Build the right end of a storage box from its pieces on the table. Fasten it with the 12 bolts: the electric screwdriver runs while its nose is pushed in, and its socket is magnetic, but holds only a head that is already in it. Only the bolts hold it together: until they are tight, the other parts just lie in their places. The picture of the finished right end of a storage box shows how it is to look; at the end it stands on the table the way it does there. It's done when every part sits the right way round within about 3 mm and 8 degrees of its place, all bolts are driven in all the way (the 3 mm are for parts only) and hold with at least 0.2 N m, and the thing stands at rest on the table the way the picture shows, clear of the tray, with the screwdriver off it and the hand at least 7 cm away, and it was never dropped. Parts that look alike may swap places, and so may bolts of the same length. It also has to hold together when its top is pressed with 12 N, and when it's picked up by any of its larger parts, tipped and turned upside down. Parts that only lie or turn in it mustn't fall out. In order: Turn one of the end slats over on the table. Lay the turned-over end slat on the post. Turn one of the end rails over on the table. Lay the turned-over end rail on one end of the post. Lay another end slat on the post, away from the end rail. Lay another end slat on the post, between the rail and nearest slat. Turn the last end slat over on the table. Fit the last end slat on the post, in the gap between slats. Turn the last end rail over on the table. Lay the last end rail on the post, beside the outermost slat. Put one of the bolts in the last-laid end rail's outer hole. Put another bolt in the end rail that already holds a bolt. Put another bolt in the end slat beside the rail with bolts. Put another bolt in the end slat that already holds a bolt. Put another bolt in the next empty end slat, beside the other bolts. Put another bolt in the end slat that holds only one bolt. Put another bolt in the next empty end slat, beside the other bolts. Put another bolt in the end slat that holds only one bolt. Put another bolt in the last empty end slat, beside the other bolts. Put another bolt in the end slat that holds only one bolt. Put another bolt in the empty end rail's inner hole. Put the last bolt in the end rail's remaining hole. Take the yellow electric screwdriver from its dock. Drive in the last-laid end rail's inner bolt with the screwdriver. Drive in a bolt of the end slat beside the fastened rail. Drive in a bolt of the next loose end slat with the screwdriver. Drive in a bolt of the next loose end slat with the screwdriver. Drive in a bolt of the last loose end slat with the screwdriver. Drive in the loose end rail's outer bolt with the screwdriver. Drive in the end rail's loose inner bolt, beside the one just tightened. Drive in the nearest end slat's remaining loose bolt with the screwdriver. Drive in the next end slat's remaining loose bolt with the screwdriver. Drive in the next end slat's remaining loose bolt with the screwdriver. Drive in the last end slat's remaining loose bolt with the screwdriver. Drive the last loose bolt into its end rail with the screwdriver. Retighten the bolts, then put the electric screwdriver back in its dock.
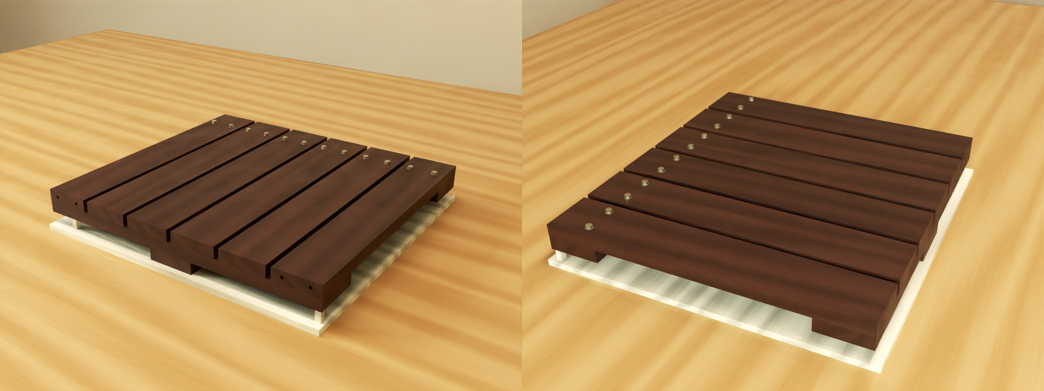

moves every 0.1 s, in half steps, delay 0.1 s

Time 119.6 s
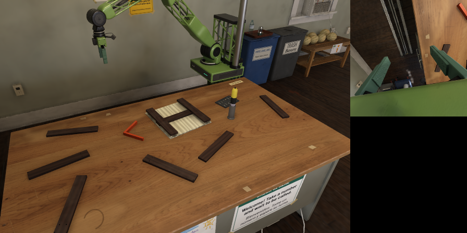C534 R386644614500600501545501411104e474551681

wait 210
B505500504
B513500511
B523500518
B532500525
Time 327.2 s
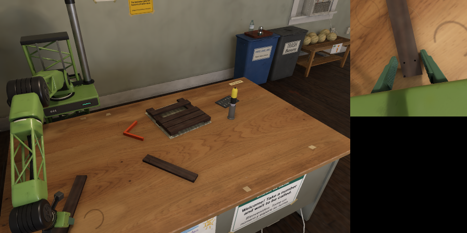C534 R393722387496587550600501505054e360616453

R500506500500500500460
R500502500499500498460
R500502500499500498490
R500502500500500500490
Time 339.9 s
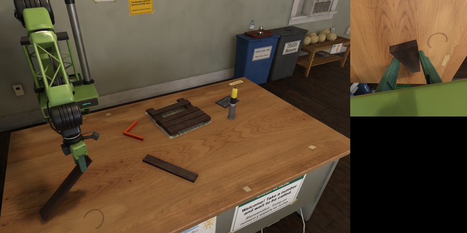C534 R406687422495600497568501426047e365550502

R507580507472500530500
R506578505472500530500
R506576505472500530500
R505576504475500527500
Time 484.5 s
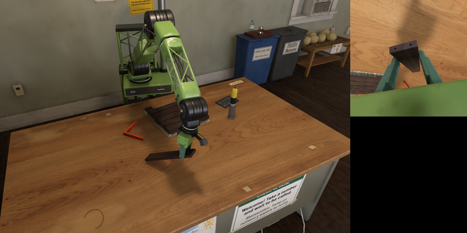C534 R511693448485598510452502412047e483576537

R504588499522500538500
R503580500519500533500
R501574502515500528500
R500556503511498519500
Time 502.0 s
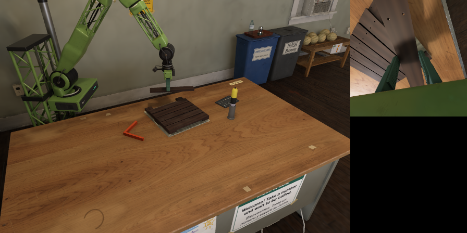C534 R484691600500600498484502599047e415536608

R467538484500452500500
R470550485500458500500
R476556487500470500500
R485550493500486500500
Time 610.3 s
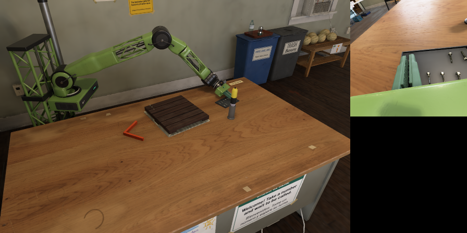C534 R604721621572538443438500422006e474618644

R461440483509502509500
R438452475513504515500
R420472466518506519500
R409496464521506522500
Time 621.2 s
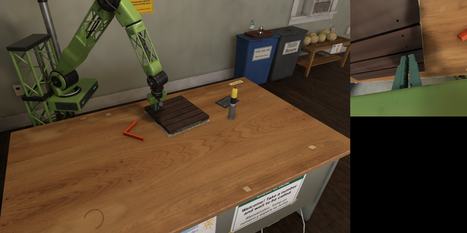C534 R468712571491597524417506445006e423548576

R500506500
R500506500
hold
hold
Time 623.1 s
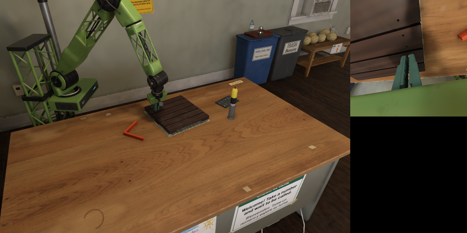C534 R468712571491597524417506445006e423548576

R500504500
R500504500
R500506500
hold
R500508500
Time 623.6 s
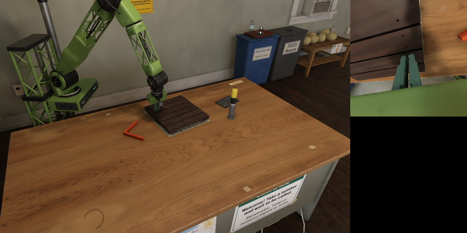C534 R468712571491597524417506445006e423549575

hold
hold
hold
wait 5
R501506502
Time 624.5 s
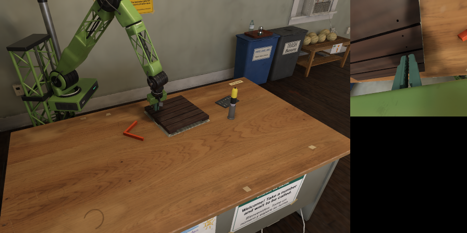C534 R468712571491597524417506445006e423549575

R501502502
R498500501
R498498501
R499498498
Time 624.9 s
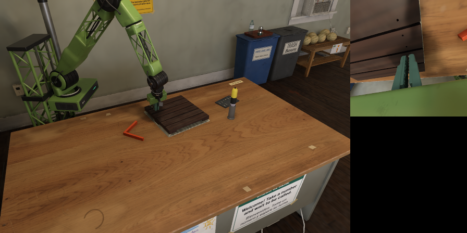C534 R468712571491597524417506445006e423549576

hold
R500502500
R500504500
R500506500
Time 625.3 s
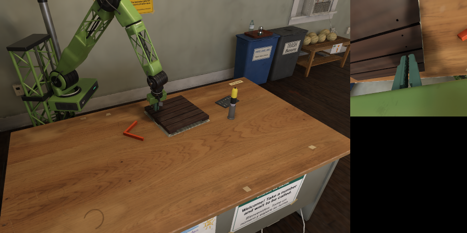C534 R468712571491597524417506445006e423548576

R500506500
hold
R500508500
hold
hold
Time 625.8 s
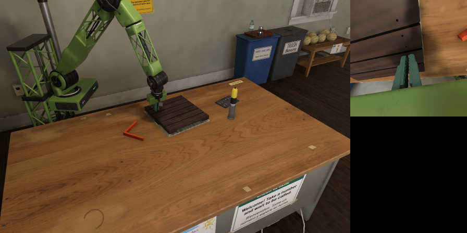C534 R468712571491597524417506445006e423549575

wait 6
R500506500
R500502500
R500498500
R502498499
hold
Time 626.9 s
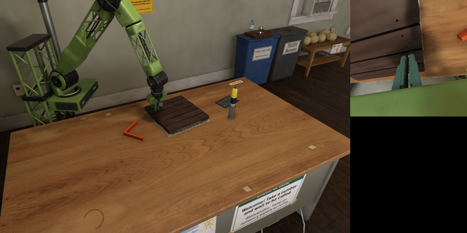C534 R468712571491597524417506445006e423549575

hold
R502502499
R502504499
R500504500
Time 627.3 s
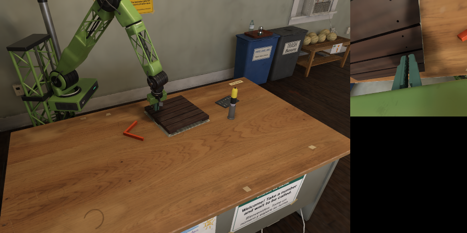C534 R468712571491597524417506445006e423549575

R500506500
hold
hold
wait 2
R500506500
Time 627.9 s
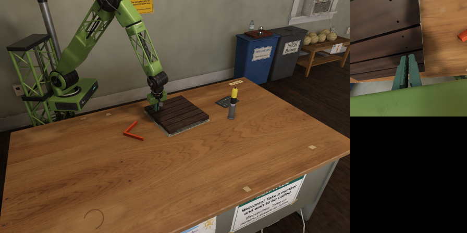C534 R468712571491597524417506445006e423549575

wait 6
R500502500
R498498501
R497496500
hold
R500502500
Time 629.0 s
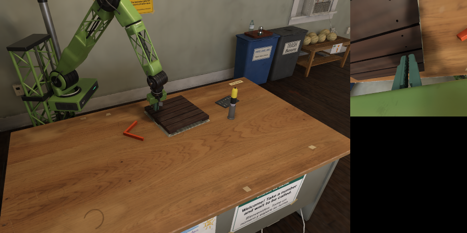C534 R468711571491597524417506445006e423548575

hold
R500504500
R500504500
R500504500
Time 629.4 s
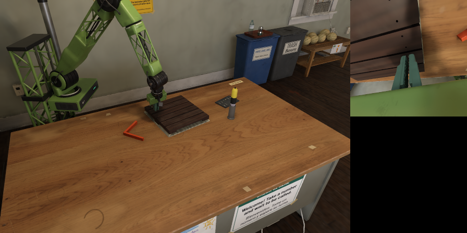C534 R468712571491597524417506445006e423549575

R500504500
hold
hold
hold
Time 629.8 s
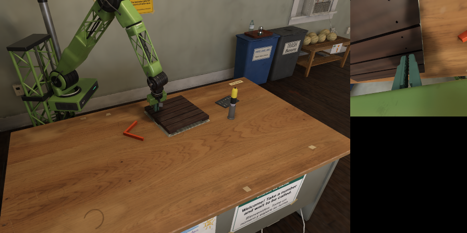C534 R468713571491597524417506445006e424549575

hold
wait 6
R500502500
R500504500
R500504500
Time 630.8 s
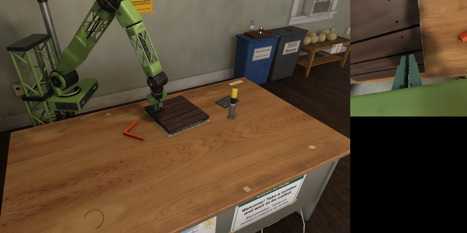C534 R468713571491597524417506445006e424549575

R500504500
R500506500
R500508500
R500506503
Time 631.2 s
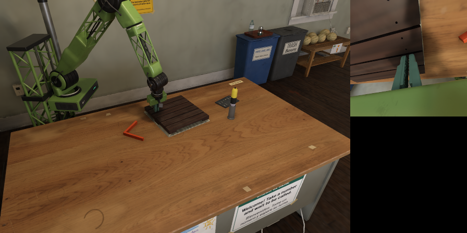C534 R468714571491597524417506445006e424550575

R501504502
R500504500
R500506500
R500500500
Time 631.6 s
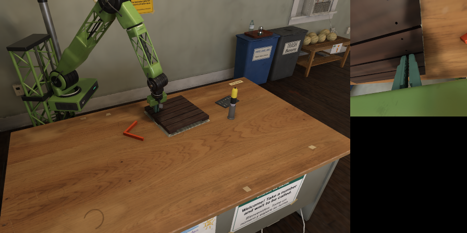C534 R468715571491597524417506445006e425550575

hold
hold
hold
hold
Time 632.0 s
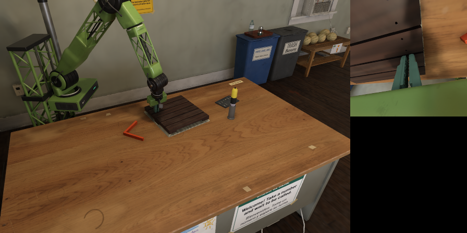C534 R468715571491597524417506445006e425550575

hold
hold
hold
hold
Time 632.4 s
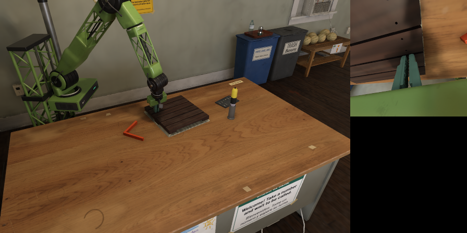C534 R468715571491597524417506445006e425550575

hold
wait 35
R500500500500500500507
hold
hold
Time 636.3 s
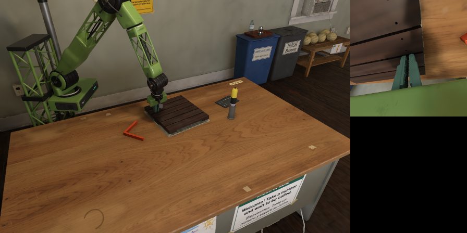C534 R468715571491597524417506445012e425550575

hold
R500498500
R500482500
R500462500
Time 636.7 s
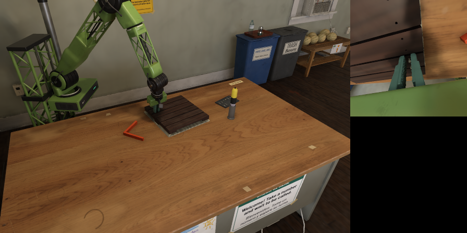C534 R468714571491597524417506445013e425550575

R500454500
R503460500
R503476500
R500490500
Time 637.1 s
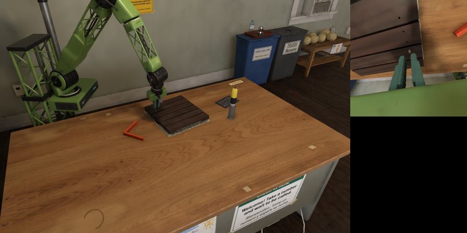C534 R468705571491597524417506445013e420545577

R500500500
hold
hold
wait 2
B502502498
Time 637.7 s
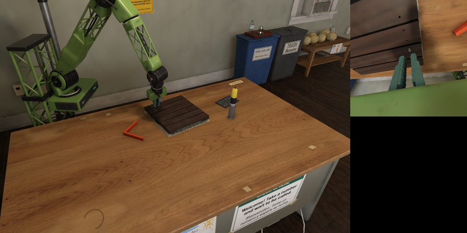C534 R468705571491597524417506445013e419544577

B506504495
B511506491
B515509488
B519512484
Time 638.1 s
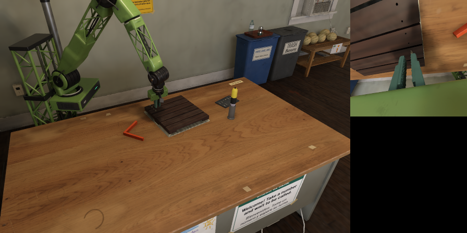C534 R471705569492597524416506447013e421544577

B523515481
R500500500 B527518477
B531520474
B534523471
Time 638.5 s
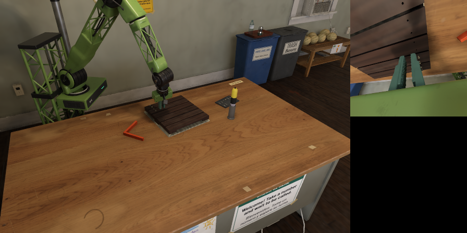C534 R478705565493597524413506452013e428544575

B537527469
B540531466
B542535463
B544538461
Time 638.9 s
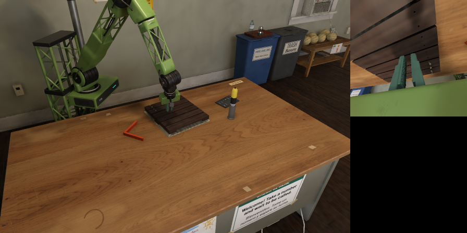C534 R490705558496597525408506461013e441544573

B546541459
B547544458
B547548456
B546551455
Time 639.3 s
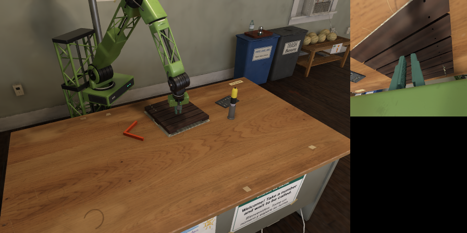C534 R504705551499597525404506473013e457544572

B546554454
B545556454
B544559453
B541561453
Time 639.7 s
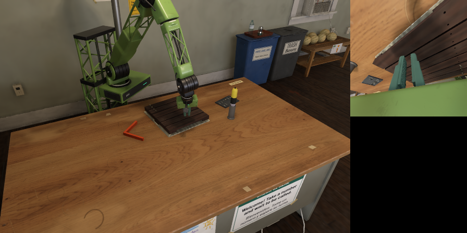C534 R517705545502597525401506487013e473544572

B539561453
B537561454
B533562454
B529562456
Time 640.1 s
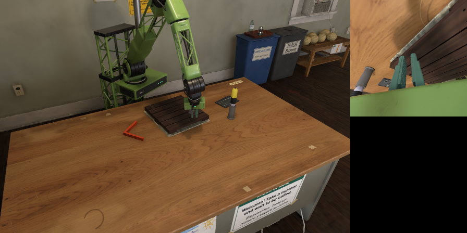C534 R527705542506597525400506501013e488544574

B527560457
B524558459
B521556460
B518553462
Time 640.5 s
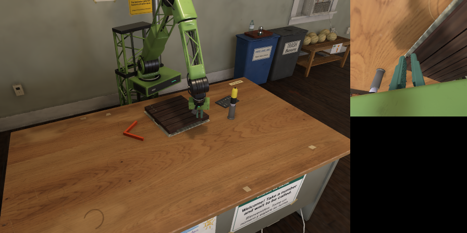C534 R534705541509597524401506514013e500544578

B515550465
B513546468
B510542470
B508538473
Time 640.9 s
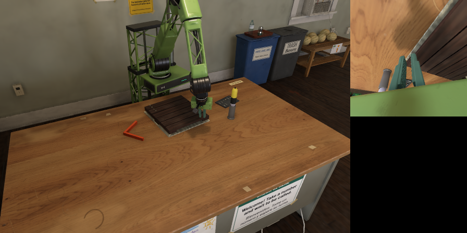C534 R538705542512597523403506524013e509544582

B506534476
B505529480
B504524483
B502519486
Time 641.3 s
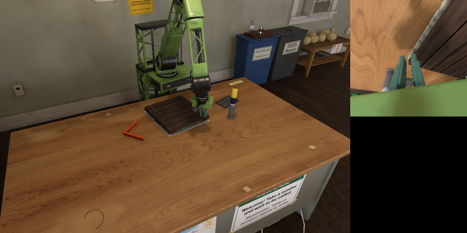C534 R540705543513597522405506531013e514544586

B502514490
B502509494
B500504497
hold
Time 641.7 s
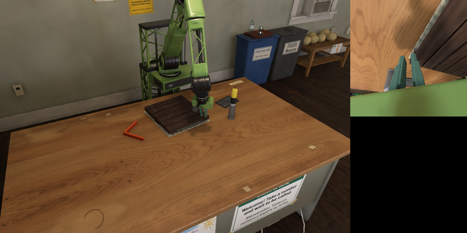C534 R540705544514597521406506534013e516544587

hold
hold
hold
hold
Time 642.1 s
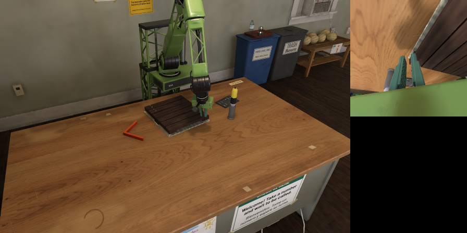C534 R540705544514597521406506534013e516544587

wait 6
B500501499
B501505496
B501510492
B501516488
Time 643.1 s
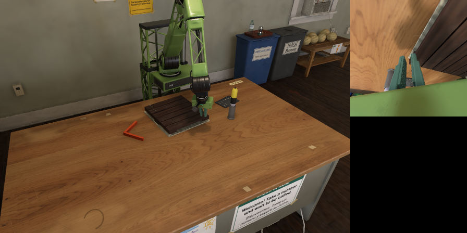C534 R540705544514597521406506535013e516544587

B502521485
B503527481
B503532477
B502536474
